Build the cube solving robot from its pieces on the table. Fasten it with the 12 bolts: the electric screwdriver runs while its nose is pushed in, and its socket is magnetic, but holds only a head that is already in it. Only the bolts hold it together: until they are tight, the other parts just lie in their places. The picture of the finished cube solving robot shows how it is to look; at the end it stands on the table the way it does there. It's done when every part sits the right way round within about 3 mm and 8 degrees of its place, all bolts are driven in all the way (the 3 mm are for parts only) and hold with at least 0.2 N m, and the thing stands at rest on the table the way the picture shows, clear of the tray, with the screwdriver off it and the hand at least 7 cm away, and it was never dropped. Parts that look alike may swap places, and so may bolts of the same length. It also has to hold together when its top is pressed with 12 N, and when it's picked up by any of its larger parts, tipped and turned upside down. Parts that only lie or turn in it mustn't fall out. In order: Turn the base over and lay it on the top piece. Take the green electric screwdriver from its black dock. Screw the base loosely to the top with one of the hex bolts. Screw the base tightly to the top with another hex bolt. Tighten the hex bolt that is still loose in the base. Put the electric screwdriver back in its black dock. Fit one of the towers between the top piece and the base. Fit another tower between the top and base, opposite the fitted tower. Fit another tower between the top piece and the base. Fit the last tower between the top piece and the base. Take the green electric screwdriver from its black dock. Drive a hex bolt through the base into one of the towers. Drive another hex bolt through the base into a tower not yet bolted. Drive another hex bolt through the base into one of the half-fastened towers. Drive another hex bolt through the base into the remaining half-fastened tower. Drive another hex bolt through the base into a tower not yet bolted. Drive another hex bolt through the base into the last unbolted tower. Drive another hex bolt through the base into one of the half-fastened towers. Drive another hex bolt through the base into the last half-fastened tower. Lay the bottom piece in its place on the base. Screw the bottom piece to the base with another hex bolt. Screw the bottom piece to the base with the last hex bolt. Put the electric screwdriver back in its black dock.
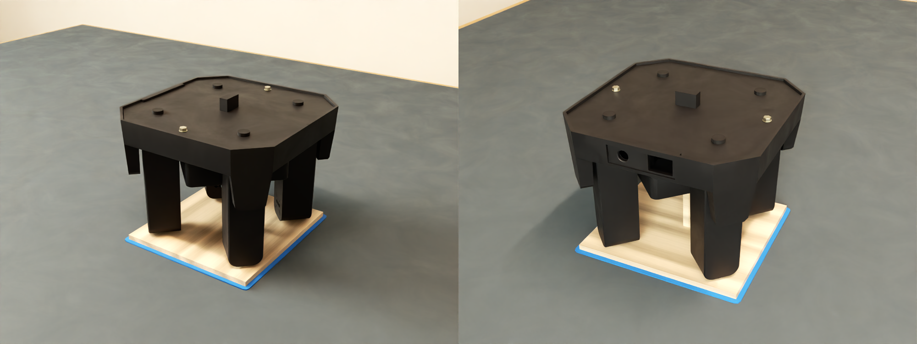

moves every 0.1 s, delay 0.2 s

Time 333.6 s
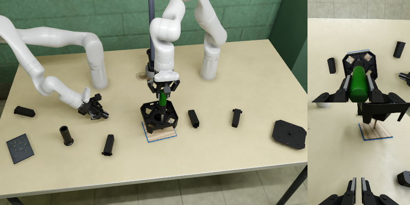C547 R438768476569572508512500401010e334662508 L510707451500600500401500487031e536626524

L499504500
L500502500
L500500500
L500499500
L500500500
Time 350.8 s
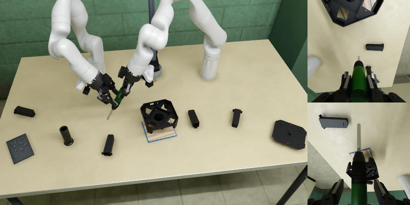C547 R459722459558582496506500600060e407608524 L465712460458591503494501400031e527629531

R503504500
hold
R500501500
hold
hold
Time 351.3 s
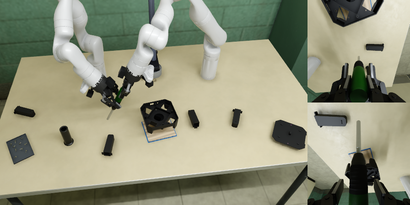C547 R462726459558582496506500600060e407608521 L465712460458591503494501400031e527629530

R500500500500500500460
R500500500500500500460
R500500500500500500460
R500500500500500500460
R500500500500500500490
R500500500500500500490
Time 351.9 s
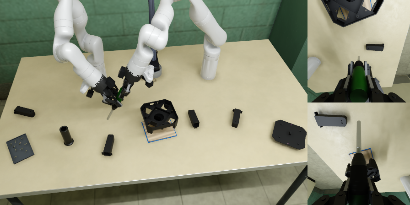C547 R462726459557582496506501600031e407608521 L465712460458590503494501400031e527629530

R500500500500500500490
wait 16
L500499500500500500519
hold
hold
hold
hold
hold
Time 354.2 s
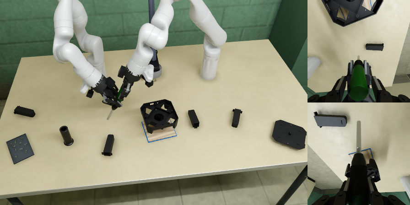C547 R462726459558582496506500600031e407609521 L465711460457590503494500400050e527628531

hold
L502498500
L504494500
L508485500
L511478500
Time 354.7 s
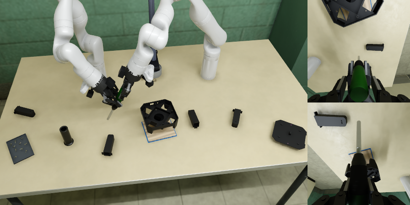C547 R462726459558582496506501600031e407609521 L466711460458591503494501400050e527628531

L512474499
L511476499
L509482500
L507487499
L503493499500500500500
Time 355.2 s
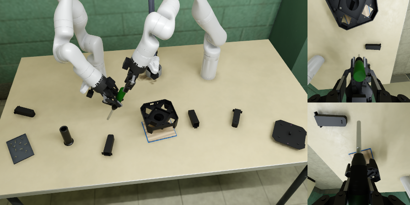C547 R462726459558582496506501600031e407609521 L471700460458591503494501400050e532625532

hold
hold
hold
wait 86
L500500500500500500505
R497498499500501499500 L502501501500503500500
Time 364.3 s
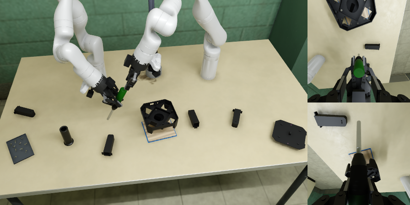C547 R462726459558582496506501600031e407609521 L473697459458590503494500400050e533624531

R492496499500501498500 L506504501500507499500
R482493496500502496500 L512508500499514497500
R471490493499504494500 L517512501499521496500
R462487490499506493500 L522515502499527495500
R459486490499507492500 L526518502498532494500e510508472
